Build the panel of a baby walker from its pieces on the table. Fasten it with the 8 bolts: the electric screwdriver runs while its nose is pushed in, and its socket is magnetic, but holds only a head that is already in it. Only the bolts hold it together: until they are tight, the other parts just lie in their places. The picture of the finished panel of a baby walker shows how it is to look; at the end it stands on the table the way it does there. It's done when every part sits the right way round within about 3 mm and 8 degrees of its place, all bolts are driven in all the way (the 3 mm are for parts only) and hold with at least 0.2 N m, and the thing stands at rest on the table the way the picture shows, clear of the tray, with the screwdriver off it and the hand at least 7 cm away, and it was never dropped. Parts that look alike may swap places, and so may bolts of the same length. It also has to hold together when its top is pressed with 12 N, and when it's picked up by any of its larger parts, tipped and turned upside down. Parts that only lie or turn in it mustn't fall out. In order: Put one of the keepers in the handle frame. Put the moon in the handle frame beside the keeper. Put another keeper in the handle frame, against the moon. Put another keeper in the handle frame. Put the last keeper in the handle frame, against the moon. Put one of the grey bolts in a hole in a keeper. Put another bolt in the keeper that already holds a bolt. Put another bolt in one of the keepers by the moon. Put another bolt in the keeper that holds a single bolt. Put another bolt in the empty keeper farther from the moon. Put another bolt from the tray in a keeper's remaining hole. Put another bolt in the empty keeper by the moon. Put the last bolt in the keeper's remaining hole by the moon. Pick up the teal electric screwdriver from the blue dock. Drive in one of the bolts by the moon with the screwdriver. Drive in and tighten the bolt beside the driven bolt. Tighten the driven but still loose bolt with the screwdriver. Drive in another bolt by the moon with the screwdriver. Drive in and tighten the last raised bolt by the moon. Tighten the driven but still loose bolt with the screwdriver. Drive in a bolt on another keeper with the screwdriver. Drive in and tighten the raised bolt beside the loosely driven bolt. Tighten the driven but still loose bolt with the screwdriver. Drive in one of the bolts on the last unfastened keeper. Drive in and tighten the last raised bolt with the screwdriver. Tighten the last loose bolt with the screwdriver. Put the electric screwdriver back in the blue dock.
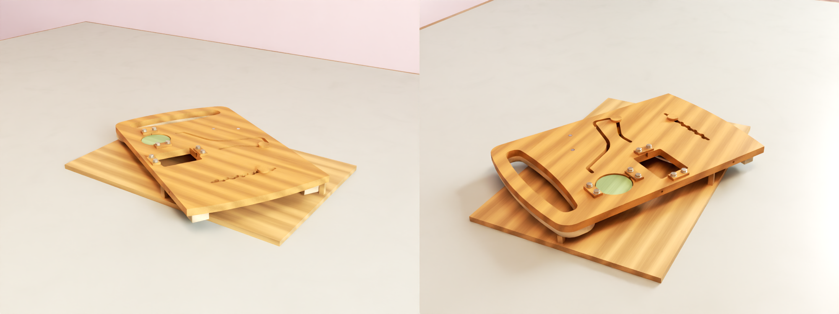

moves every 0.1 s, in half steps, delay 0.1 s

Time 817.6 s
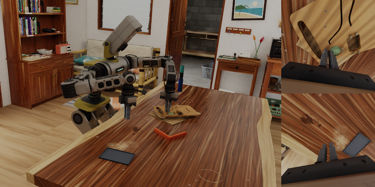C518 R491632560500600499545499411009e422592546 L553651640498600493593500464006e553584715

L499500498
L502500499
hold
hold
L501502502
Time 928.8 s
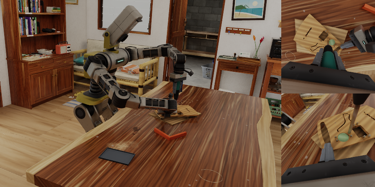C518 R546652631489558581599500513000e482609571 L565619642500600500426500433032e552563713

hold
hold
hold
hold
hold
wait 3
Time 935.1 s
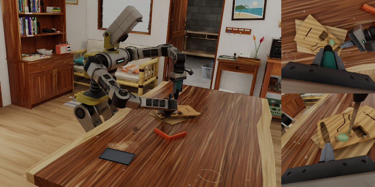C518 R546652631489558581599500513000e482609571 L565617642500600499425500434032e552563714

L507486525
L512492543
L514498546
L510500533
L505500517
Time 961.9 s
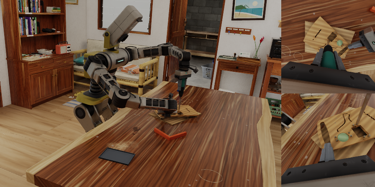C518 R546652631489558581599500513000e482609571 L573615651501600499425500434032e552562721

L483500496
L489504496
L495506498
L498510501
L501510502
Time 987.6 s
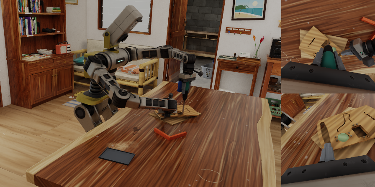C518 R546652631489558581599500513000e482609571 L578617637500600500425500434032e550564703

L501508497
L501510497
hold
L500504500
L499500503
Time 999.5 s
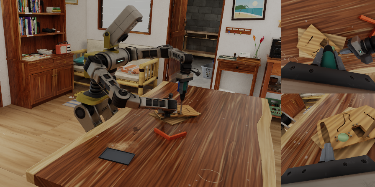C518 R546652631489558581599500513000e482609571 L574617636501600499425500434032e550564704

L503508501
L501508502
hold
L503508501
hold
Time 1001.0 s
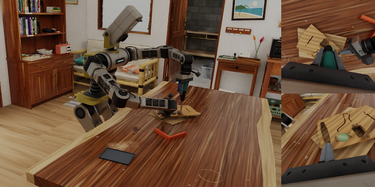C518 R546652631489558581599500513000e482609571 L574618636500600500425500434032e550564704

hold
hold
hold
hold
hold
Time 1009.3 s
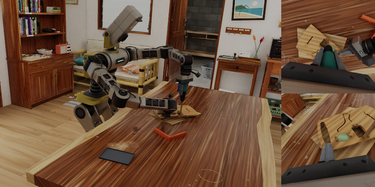C518 R546652631489558581599500513000e482609571 L574619636500600500425500434032e550565704

L500494500
L500492500
L500482500
L501468502
R500498500 L504454514500502500500
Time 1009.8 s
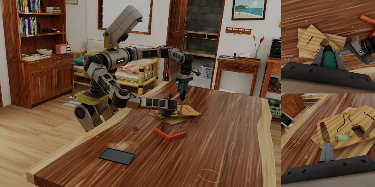C518 R546652631489558581599500513000e482609571 L574616636501600499425500434032e550564704

R500488500 L505446537500504500500
R503476501496506500500 L508446562500506500500e504468559
R505462502487520499500 L509462586500508500500
R509464505474538500540 L514478597500510500500
R516478511463554505540 L517486604500510500500
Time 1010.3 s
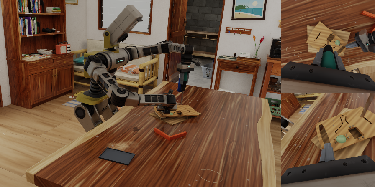C518 R547646631498564577600500503000e480606568 L576604651501600499422500438032e551557716

R522488515459564507540 L515486603501510502500
R524496516459566511518 L510488598501510502500
R523500514462566517500 L510488596500510500500
R522504516462568523500 L510490598502510499500
R522508515465570529500 L510490603502510499500
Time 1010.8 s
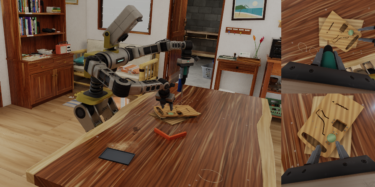C518 R553644635525588540585500447048e483592564 L579601678501600499416500445032e549558741

R523510512468570532500 L508488603500510500500
R522510510471568534500 L509486601501510502500e466504572
R518510512477566536500 L509488601501510502500
R513512510484556533500 L511492600500510500500
R510514507491538524500 L512492602500510500500
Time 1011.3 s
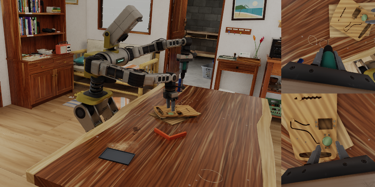C518 R558647638509600503537499407048e500584585 L582599706500600499411500454032e541561760

R504514505497520512500 L512490602500510500500
L514488601502510499500
L516488600502510499500
R500500500 L516490600500510500500
L515490603500510500500
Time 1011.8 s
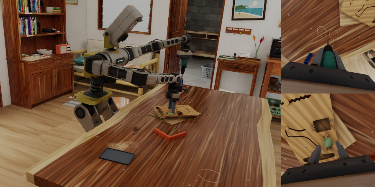C518 R559649639500600499525499403048e504585593 L585596731501600499408501462032e532565773

L514490605502510499500
L515492603502510499500
L516494602500510500500
L517494599500510500500
L516490600500510500500
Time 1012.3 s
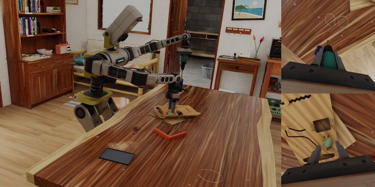C518 R559649639501600499525499403048e504585593 L590595762501600499404500471032e526568779

L516488600502510499500
L515492598502508499500e505484491
L514500588502506499500
L512508567502504499500
L510516542
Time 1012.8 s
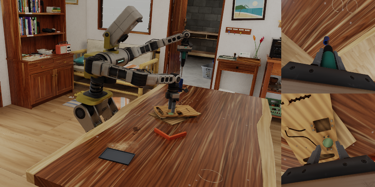C518 R559649639501600499525499403048e504585593 L593594788501600499402500478032e526565778

L506516519
L502512505
L500514500
L499516498
L501514497
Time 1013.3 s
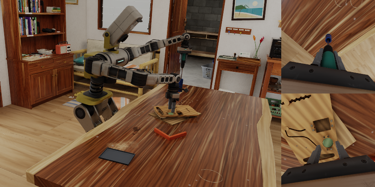C518 R559649639501600499525499403048e504585593 L594599792501600500402501479032e527566778

L502510499
hold
hold
hold
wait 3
L499506498
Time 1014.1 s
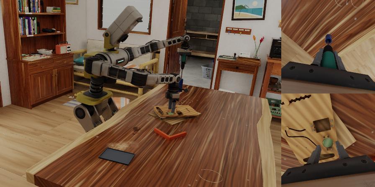C518 R559649639501600500525499403048e504585593 L594601792501600500402501479032e526567778

L497520499
L499542498
L502560499
L500568500
L497568499
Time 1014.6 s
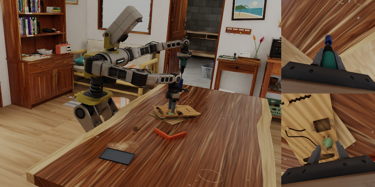C518 R559649639501600500525499403048e504585593 L594609791501600500402501479032e525570780

L497560499
L497546497
L497528497
L497514499
hold
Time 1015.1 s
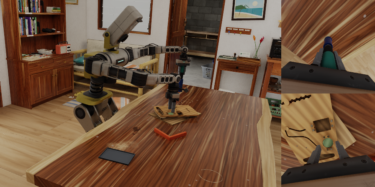C518 R559649639501600500525499403048e504585593 L594624791501600500402501479032e522574783

hold
L497500499
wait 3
L497502499499502503524
hold
L499500498500500500500
L500500500
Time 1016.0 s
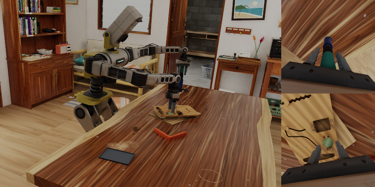C518 R559649639501600500525499403048e504585593 L594625791501600500402501480056e522575783

L500498500
L500488500
L500472500
L502446504
L500424504
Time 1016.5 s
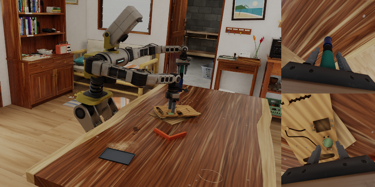C518 R559649639501600500525499403048e504585593 L594622791501600500402501479056e522574783

L501416502
L501424502
L500446500
L498468501
hold
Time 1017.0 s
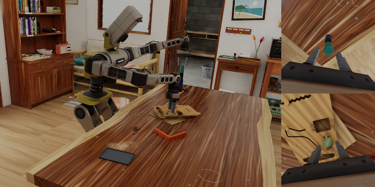C518 R559649639501600500525499403048e504585593 L594603792501600500402501479056e525569780

L500498500
hold
hold
L500500500
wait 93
R500500500500500500460
R500504500
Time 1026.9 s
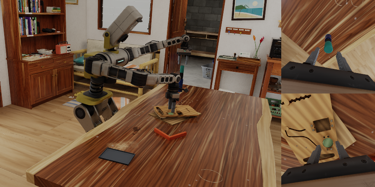C518 R559649639501600500525499403048e504585593 L593601792501600500402501479056e526569779

R500508500
R501512502
R501512502
R500512500
R499512498
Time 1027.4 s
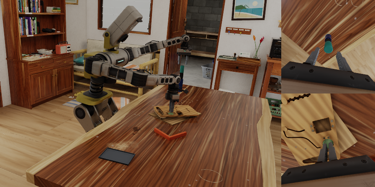C518 R559651639501600500525499403006e504586593 L593601792501600500402501479056e526569779

R498512501
R498510501
R501506502
R501504502
R500504500
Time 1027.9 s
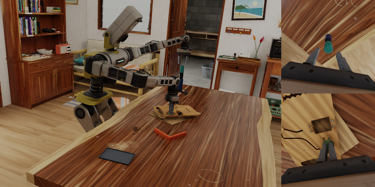C518 R559653639501600500525499403006e504588593 L593601792501600500402501479056e526569779

hold
hold
hold
hold
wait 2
R500502500
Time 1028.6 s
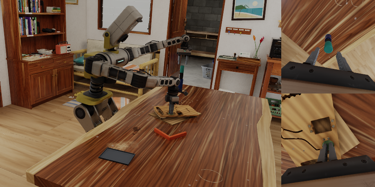C518 R559654639501600500525499403006e504588593 L593601792501600500402501479056e526569779

hold
R500500500
hold
R500498500
hold
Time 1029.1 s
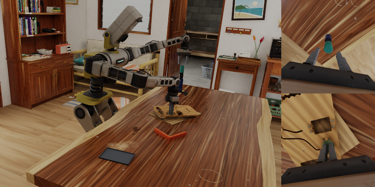C518 R559654639501600500525499403006e504588593 L593601792501600500402501479056e526569779

R500498500
R500498500
hold
R500498500
hold
hold
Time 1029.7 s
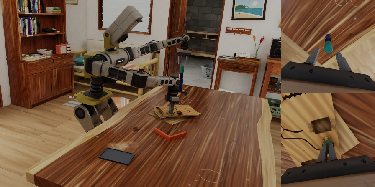C518 R559654639501600500525499403006e504588593 L593601792501600500402501479056e526569779

R500498500
R501494502
R503488501
R502484499
R499480498
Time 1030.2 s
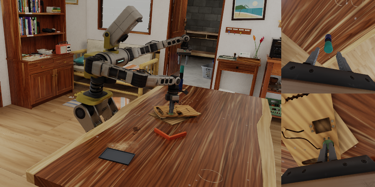C518 R559652640501600500525499403006e504587593 L593601792501600500402501479056e526569779

R499480498500500500540
R500484500500500500540
R502490499500500500527
hold
R500500500
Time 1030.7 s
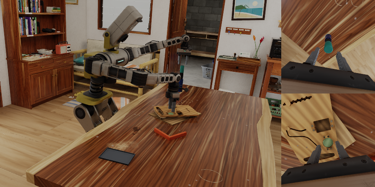C518 R559648639501600500525499403048e504585593 L593601792501600500402501479056e526569779

hold
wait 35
R499494498
R497484499
R488466497
R478450494
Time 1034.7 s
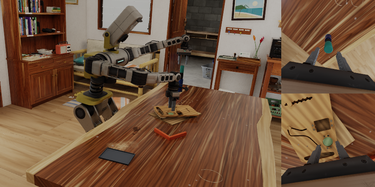C518 R559645639501600500525499403048e504584592 L593601792501600500402501479056e526569779

R465440489
R450440485
R443450484
R445460485
R458474490
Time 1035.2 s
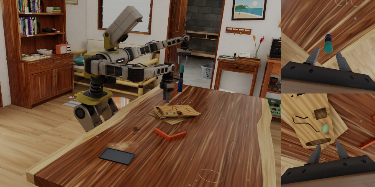C518 R547631636502600500525499403048e500577582 L593601792501600500402501479056e526569779

R475484493
R488492497
hold
hold
hold
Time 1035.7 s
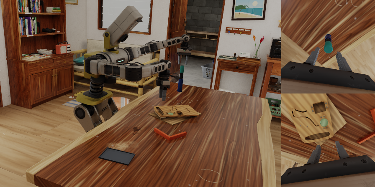C518 R542628634501600500525499403048e497575578 L593601792501600500402501479056e526569779

hold
hold
hold
hold
hold
